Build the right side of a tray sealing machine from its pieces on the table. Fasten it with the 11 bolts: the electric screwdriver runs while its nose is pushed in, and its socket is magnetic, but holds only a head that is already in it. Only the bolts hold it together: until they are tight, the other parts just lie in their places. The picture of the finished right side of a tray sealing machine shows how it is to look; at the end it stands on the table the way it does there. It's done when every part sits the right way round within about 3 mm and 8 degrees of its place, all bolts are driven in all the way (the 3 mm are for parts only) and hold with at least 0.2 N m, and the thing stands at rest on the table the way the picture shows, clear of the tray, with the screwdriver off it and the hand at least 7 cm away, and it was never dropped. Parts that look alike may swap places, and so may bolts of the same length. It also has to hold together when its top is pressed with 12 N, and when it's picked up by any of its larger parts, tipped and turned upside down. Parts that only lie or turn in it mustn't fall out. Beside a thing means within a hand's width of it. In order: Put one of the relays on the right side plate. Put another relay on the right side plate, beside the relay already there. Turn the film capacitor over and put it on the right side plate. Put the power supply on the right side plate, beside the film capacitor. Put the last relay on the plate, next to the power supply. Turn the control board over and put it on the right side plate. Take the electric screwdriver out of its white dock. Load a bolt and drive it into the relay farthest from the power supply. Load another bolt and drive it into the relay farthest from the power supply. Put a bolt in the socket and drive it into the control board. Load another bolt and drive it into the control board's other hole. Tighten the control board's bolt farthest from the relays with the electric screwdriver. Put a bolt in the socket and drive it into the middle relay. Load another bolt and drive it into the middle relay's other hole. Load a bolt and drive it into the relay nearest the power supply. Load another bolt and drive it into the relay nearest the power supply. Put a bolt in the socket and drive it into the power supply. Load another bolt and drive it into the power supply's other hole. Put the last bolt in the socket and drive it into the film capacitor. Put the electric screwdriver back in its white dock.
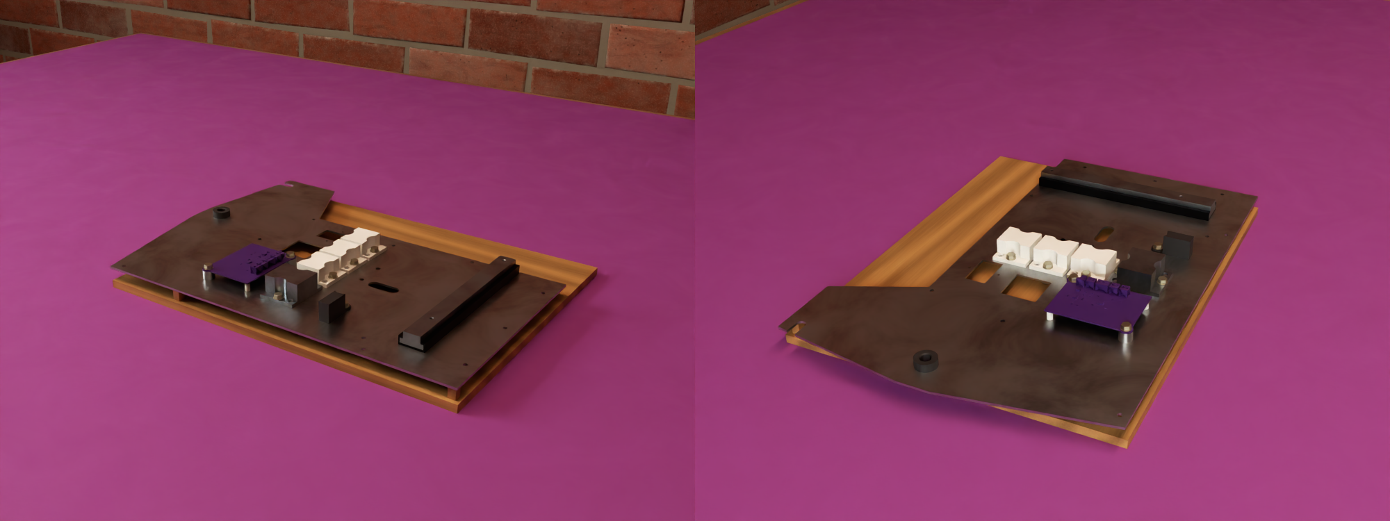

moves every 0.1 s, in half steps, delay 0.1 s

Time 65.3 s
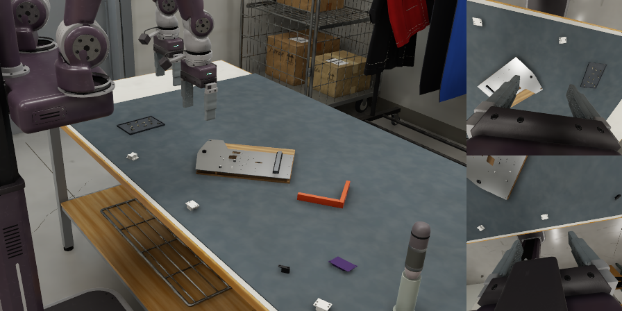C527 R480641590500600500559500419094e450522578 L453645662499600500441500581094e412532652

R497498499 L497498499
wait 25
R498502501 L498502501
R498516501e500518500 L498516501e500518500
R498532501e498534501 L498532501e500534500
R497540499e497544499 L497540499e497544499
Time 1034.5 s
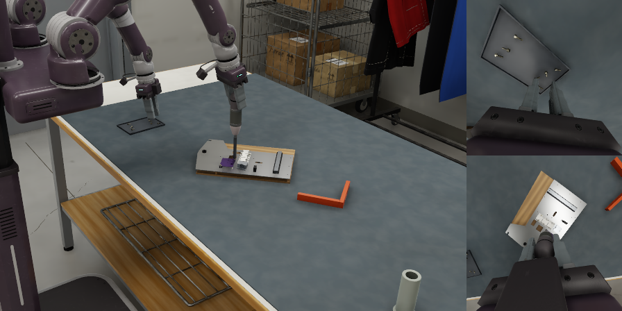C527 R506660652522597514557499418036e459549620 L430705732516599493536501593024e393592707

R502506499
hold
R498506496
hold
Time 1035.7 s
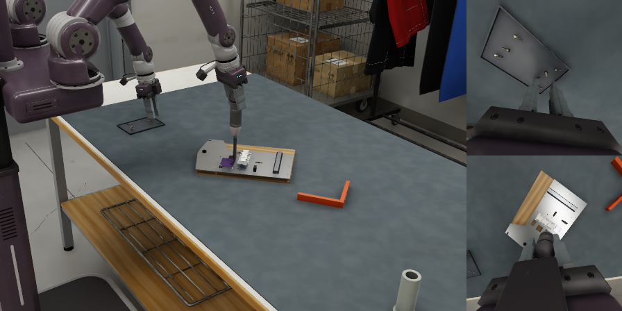C527 R506661652522596514557499418036e460549620 L430706732516599493536501593024e394592707

hold
hold
hold
hold
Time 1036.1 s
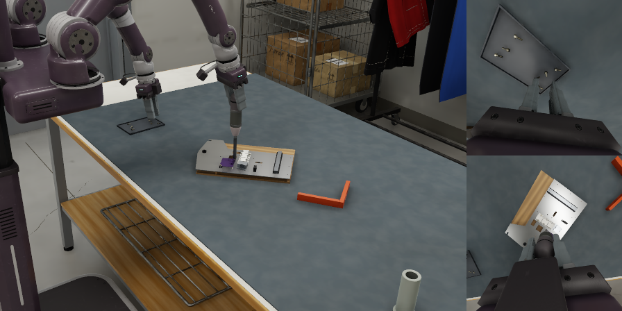C527 R506661652522597514557499418036e460549621 L430705732516599493536501593024e394592707

hold
hold
hold
R498508496
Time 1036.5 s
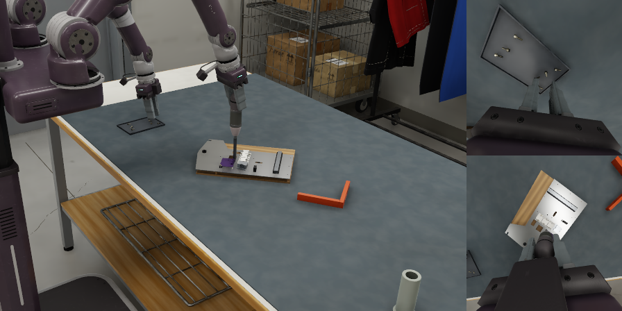C527 R506661652522597514557499418036e460549621 L430705732516599493536501593024e394592707

hold
hold
hold
hold
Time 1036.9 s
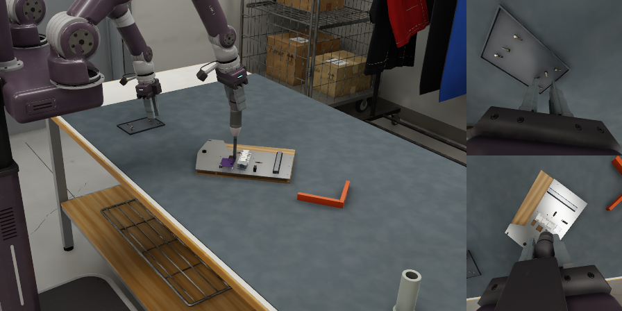C527 R506661652522597514557499418036e460550621 L430705732516599493536501593024e394592707

hold
hold
R499508498
hold
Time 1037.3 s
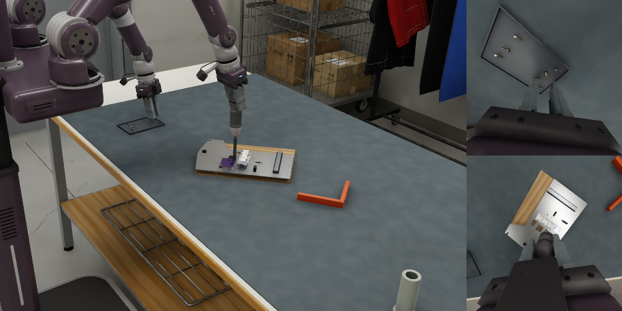C527 R506661652522597514557499418036e460550621 L430705732516599493536501593024e394592707

hold
hold
hold
hold
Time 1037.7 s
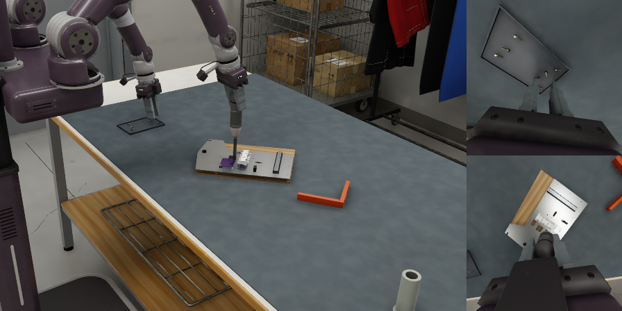C527 R506662652522597514557499418036e460550621 L430705732516599493536501593024e394592707

hold
R497508497
hold
hold
